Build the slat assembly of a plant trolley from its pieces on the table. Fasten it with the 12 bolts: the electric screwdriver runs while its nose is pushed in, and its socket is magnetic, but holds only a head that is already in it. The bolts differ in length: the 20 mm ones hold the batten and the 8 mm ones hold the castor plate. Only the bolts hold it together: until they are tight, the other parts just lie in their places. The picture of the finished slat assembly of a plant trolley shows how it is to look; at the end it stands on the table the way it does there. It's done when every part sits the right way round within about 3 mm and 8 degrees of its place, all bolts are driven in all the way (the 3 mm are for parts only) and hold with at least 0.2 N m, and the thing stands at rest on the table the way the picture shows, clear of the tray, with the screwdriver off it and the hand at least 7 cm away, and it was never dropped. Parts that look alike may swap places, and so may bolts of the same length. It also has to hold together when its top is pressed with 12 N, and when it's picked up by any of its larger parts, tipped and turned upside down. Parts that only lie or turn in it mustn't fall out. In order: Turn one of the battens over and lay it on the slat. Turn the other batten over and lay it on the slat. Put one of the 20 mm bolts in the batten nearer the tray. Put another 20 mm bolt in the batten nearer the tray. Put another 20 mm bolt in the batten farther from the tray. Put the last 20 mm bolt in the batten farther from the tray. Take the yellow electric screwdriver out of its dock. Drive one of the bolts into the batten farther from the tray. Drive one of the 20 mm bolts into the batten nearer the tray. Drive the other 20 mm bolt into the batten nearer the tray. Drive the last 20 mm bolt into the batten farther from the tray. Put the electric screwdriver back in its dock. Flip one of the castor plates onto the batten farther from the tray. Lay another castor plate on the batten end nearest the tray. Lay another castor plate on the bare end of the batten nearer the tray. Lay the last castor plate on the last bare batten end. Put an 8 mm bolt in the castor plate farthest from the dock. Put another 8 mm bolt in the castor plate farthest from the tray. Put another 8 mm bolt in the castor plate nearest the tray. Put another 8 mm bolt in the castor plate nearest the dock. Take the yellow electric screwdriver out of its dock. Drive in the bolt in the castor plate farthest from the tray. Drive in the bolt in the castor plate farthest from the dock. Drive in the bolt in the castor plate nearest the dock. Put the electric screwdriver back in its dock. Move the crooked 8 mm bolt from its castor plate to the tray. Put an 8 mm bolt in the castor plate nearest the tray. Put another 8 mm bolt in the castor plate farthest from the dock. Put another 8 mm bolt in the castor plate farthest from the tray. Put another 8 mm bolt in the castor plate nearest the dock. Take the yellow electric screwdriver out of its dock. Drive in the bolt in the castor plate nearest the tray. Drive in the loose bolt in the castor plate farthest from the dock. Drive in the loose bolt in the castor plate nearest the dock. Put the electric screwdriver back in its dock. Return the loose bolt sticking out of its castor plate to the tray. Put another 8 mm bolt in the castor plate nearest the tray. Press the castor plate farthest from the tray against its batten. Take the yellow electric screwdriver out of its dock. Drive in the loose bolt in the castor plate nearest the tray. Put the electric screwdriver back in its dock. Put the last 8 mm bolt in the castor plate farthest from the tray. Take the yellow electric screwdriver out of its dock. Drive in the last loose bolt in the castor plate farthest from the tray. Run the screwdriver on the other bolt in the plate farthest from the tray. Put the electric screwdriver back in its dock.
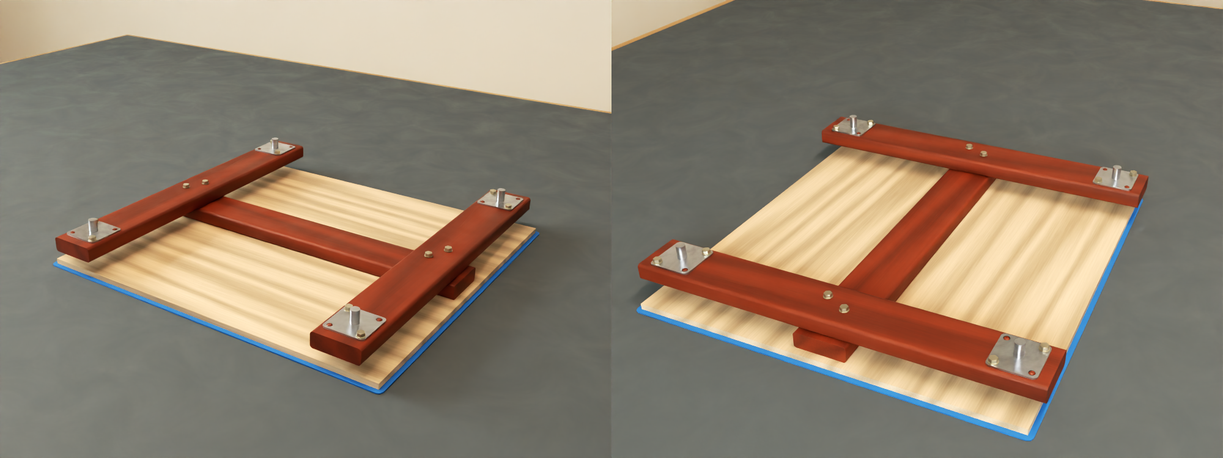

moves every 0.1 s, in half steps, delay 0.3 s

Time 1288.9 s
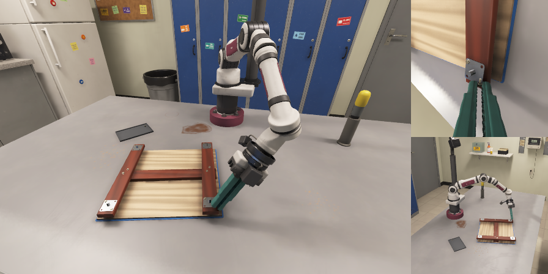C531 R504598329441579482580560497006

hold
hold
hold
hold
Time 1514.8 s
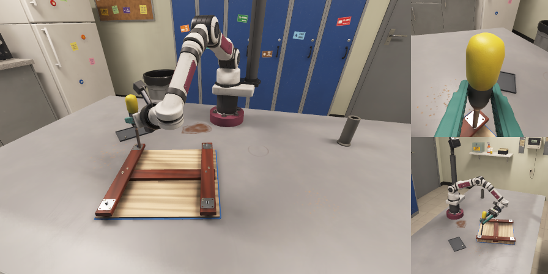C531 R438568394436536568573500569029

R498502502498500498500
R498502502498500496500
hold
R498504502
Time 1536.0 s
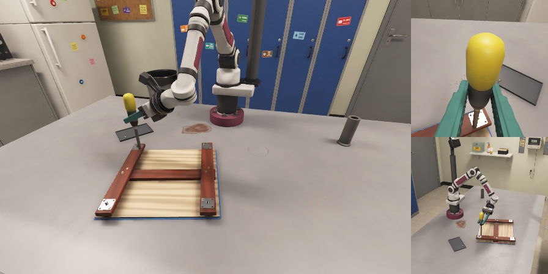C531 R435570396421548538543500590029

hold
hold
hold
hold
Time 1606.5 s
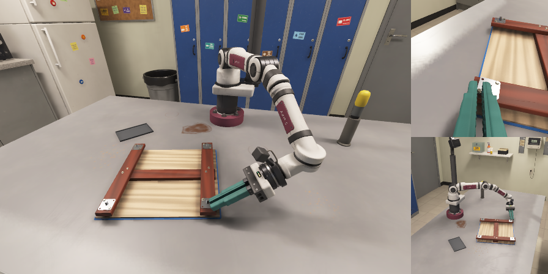C531 R502598329413548487486500599006

hold
hold
hold
hold
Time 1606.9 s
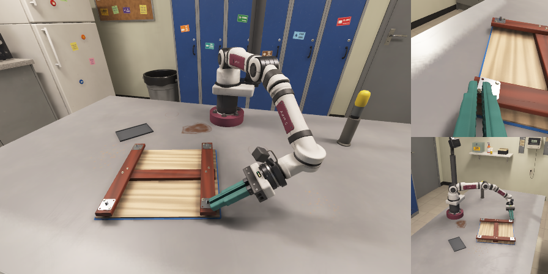C531 R502598329414548487486500599006

hold
hold
hold
hold
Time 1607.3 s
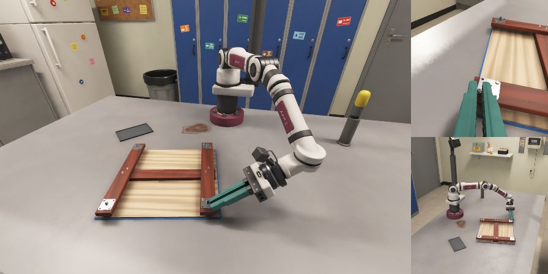C531 R502598329414549487486500599006

hold
hold
hold
hold
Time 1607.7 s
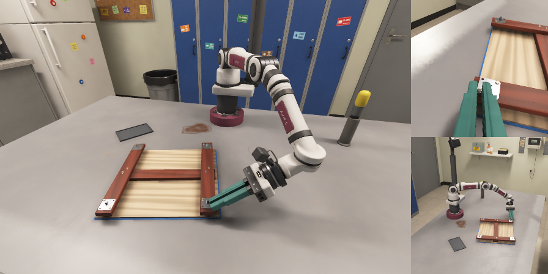C531 R502598329414548487486500599006

hold
hold
hold
hold
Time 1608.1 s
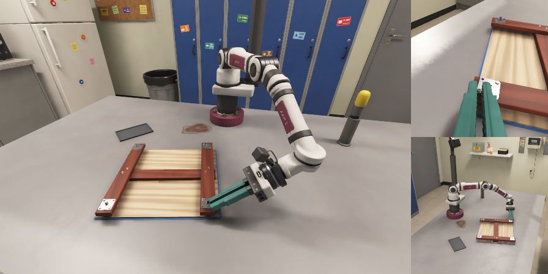C531 R502598329414549487486500599006

hold
hold
hold
hold
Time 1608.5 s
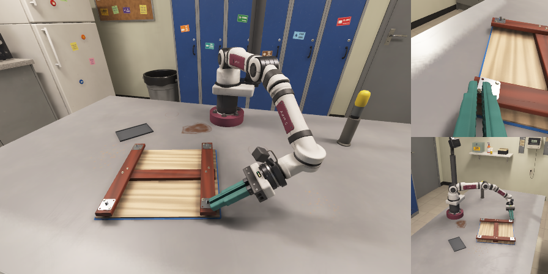C531 R502598329414548487486500599006

hold
hold
hold
hold
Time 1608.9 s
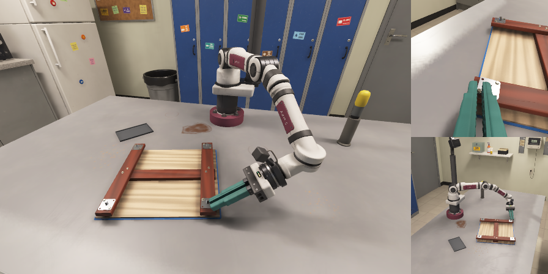C531 R502598329414548487486500599006

hold
hold
hold
hold
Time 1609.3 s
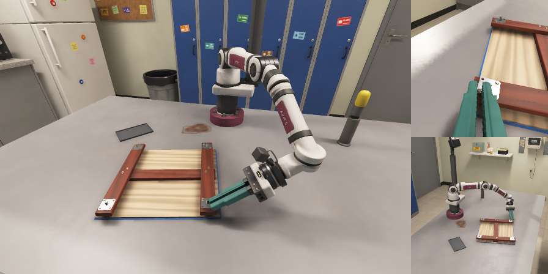C531 R502598329414549487486500599006

hold
hold
hold
hold
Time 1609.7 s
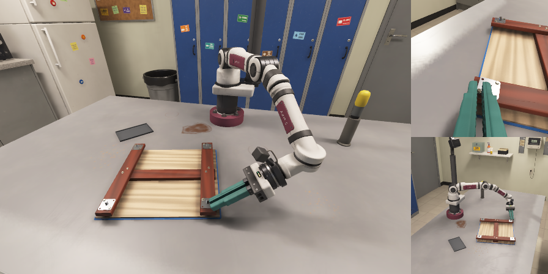C531 R502598329414549487486500599006

hold
hold
hold
hold
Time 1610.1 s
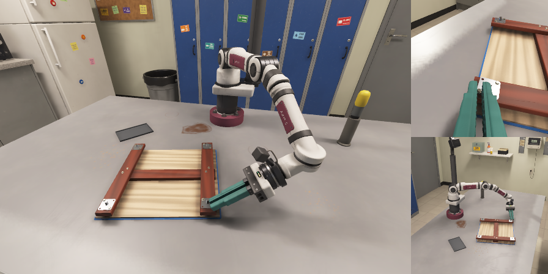C531 R502598329414549487486500599006

hold
hold
hold
hold
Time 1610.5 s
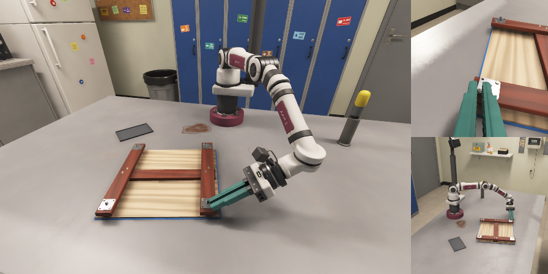C531 R502598329414549487486500599006

hold
hold
hold
hold
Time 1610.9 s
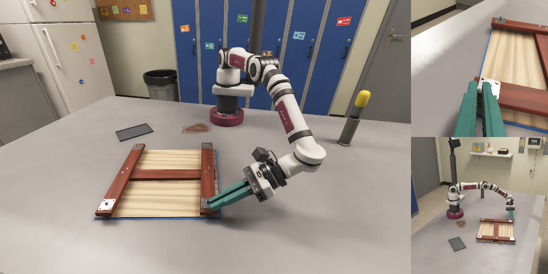C531 R502598329414549487486500599006

hold
hold
hold
hold
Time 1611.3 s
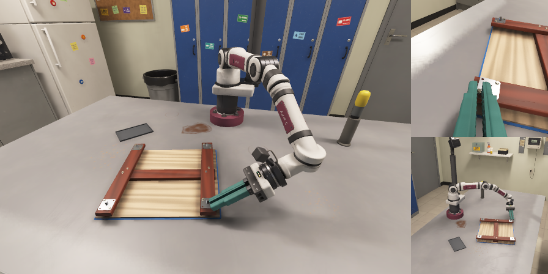C531 R502598329414549487486500599006

hold
hold
hold
hold
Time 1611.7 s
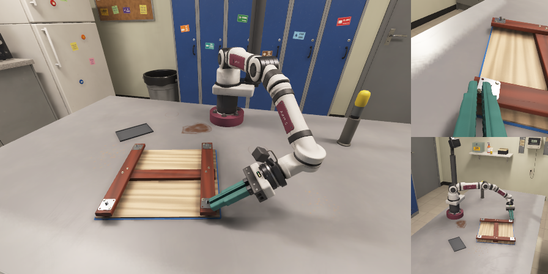C531 R502598329414549487486500599006

hold
hold
hold
hold
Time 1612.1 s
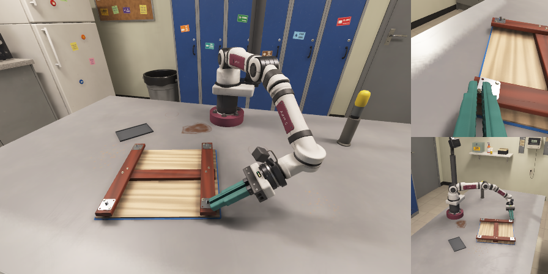C531 R502598329414549487486500599006

hold
hold
hold
hold
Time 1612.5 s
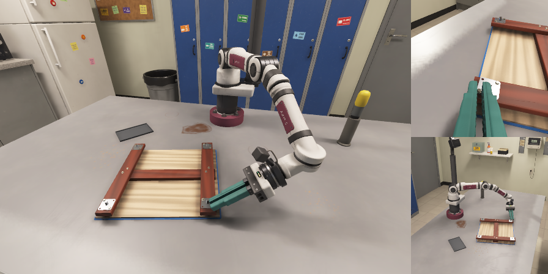C531 R502598329414549487486500599006

hold
hold
hold
hold
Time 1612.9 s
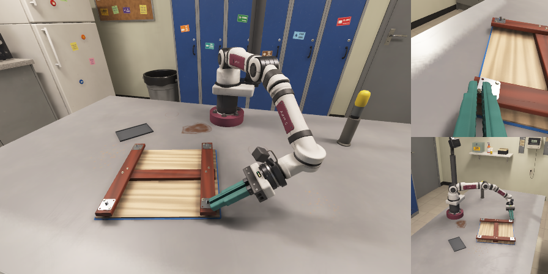C531 R502598329414549487486500599006

hold
hold
hold
hold
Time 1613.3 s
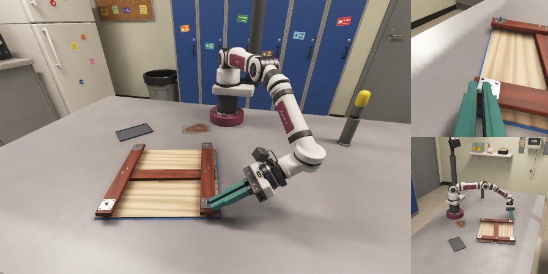C531 R502598329414549487486500599006

hold
hold
hold
hold
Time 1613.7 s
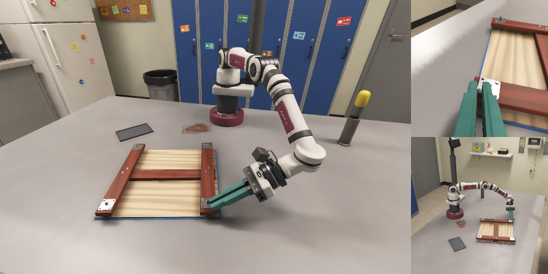C531 R502598329414549487486500599006

hold
hold
hold
hold
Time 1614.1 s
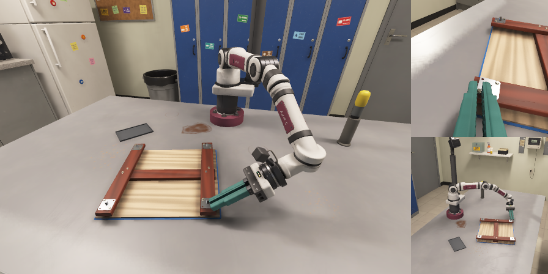C531 R502598329414549487486500599006

hold
hold
hold
hold
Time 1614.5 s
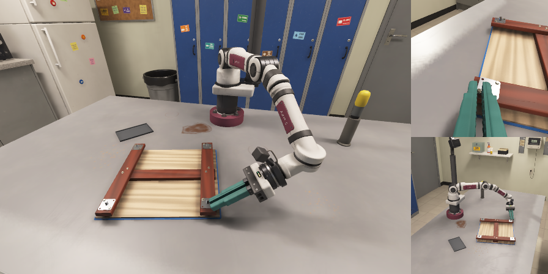C531 R502598329414549487486500599006

hold
hold
hold
hold
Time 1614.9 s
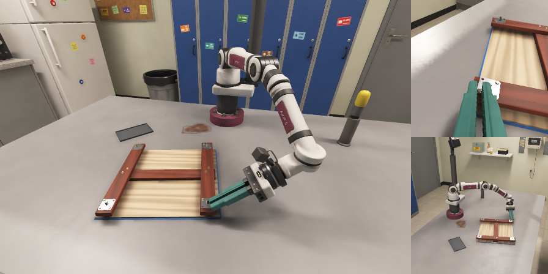C531 R502598329414549487486500599006

R498502502
R500502502
hold
R502502500
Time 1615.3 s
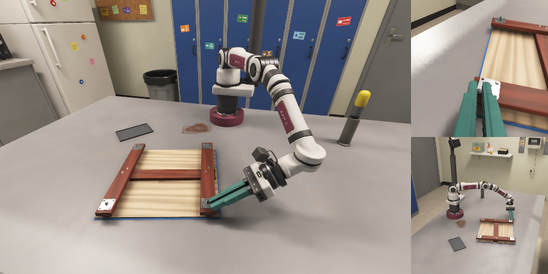C531 R502598329414549487485501599006

hold
hold
hold
hold
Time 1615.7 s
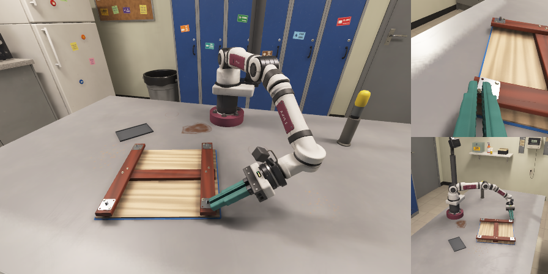C531 R502598329413548487486500599006

hold
hold
hold
hold
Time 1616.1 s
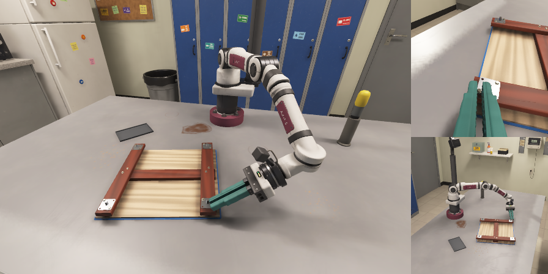C531 R502598329413548487486501599006

hold
hold
hold
hold
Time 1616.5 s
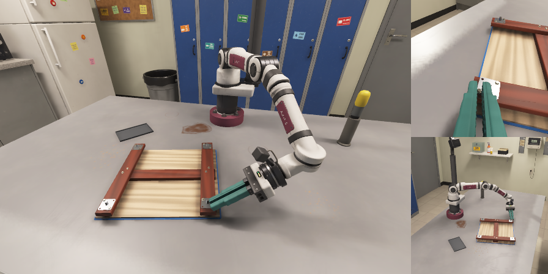C531 R502598329413548487486501599006

hold
hold
hold
hold
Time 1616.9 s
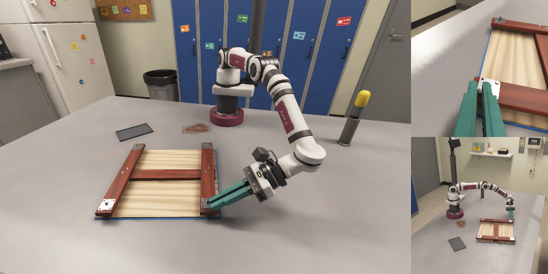C531 R502598329413548487486501599006

hold
hold
hold
hold
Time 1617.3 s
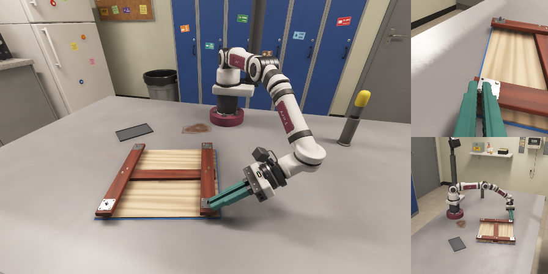C531 R502598329413548487486501599006

hold
hold
hold
hold
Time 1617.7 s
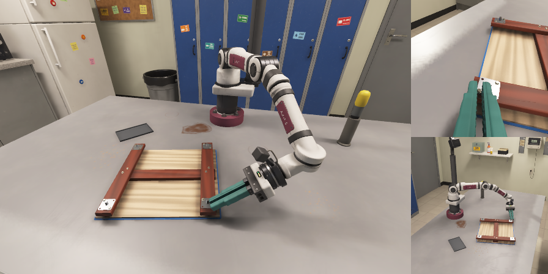C531 R502598329413548487486501599006

R500502500500500500514
R500502500500500500505
hold
R500502500
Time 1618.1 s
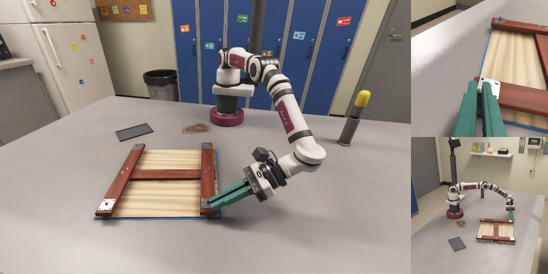C531 R502598329413548487486501599006

hold
hold
R500500500
R500498500
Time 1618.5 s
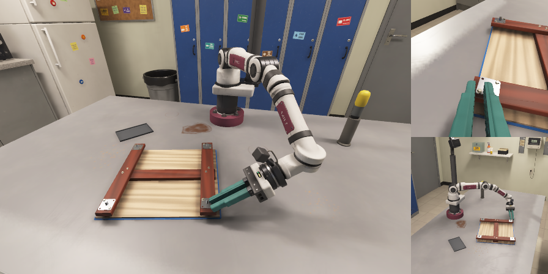C531 R502598329413548487486501599011

R500492500
R506486502500500498505
R516484503500500500503
R526486504500500500500
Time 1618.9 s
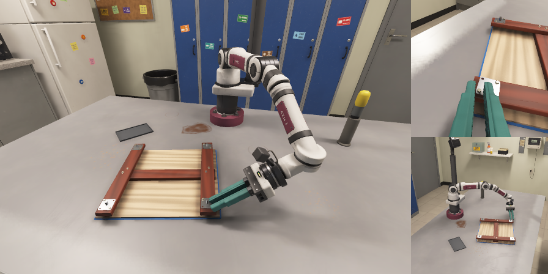C531 R502598329413548487486500599011

R532488506
R526492504
R516494503
R510496501
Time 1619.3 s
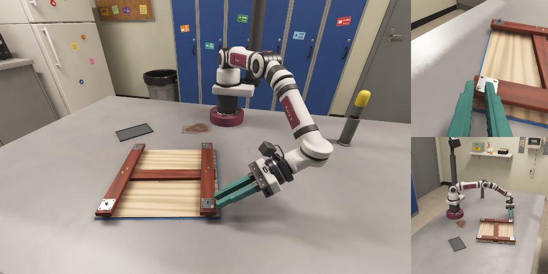C531 R506594330414549487485501599014

R506498502
hold
hold
hold
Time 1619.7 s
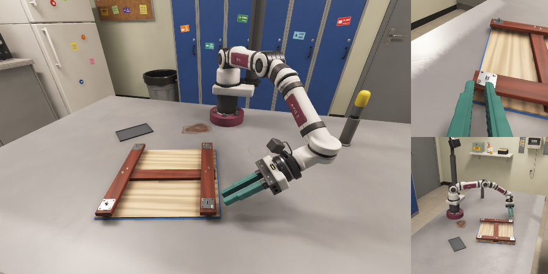C531 R509593331414549487485501599014

hold
hold
hold
hold
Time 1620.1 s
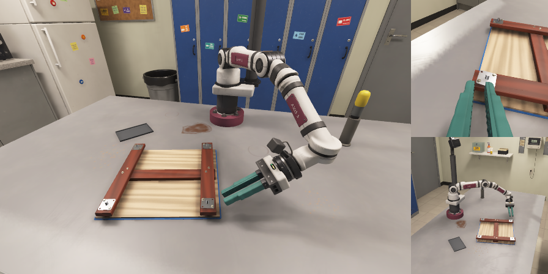C531 R509593331414549487485501599014

hold
hold
hold
hold
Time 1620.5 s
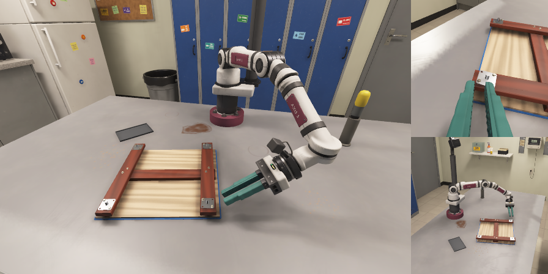C531 R509593331414549487485501599014

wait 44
R504498502498502498513
R513498507496506494500
R525496514491512489526
R542492523487518481500
R558490532482526475515
R571488541480534469500
R582486549477542463512
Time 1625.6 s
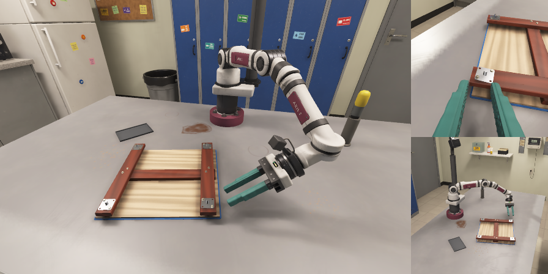C531 R512593332415552489490505599038

R588484552477546461500
R594486554479550461500
R594490556483554461500
R596494556489556463500
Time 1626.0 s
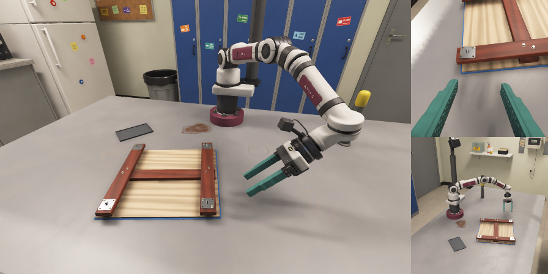C531 R527590340427568498516520597065

R598494555494556464500
R600494557498558466504
R600490561502560468500
R603486563506560470500
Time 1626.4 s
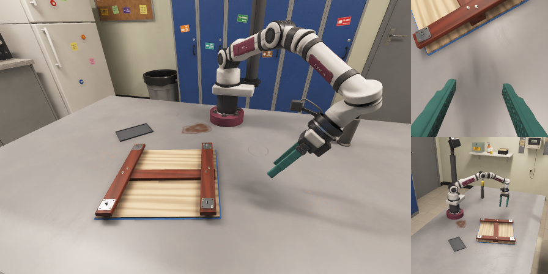C531 R550588353452587513560522577065

R603484565512560471497
R601482565518560473500
R601482565524560476500
R601484563529558480500
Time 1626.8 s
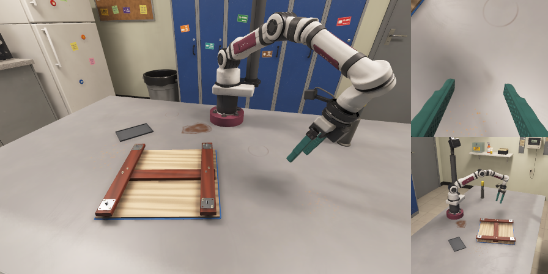C531 R571585366481594528590505544069

R602484561533556482500
R602482559537554485500
R600482559543552489500
R598482557545548491500
